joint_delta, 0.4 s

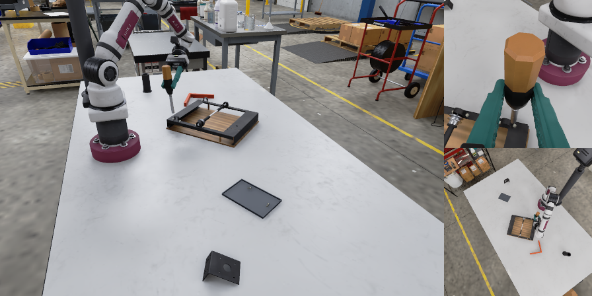R joints -39 40 96 -58 124 -50, 224 101 190, -47 -70 -54, -79 60 -9, 30. Camera 53 -998 575, 29 81 -52, 94 -33 1

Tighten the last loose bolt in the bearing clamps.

R496498502503497510471
